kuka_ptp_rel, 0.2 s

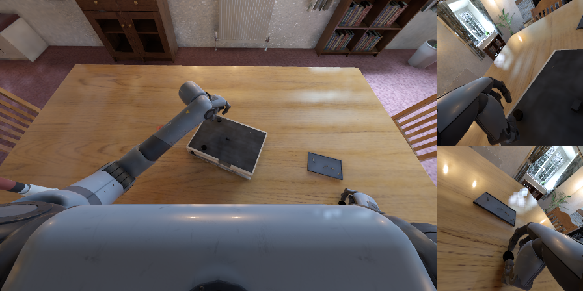R joints -59 12 20 127 29 -37 6, 185 -504 7, 3 -1 -100, 87 -49 3, 9, tips 18 27 107, 25 62 109, 6 44 71, -13 41 64. L joints 26 22 -41 102 31 -65 7, 563 -2 96, 3 -3 -100, -70 71 -4, 16, tips 17 -24 107, 26 -68 109, 6 -44 75, -13 -41 66. Torso joints 674. Base. Head 0 62. Camera 114 0 649, 47 0 -88, 0 -100 0

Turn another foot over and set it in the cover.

R: PTP_REL {A1 -0.23, A2 -0.05, A3 0.12, A4 0.77, A5 -0.12, A6 -0.52, A7 0.30}
R: GRIP(7.4)
L: GRIP(15.6)
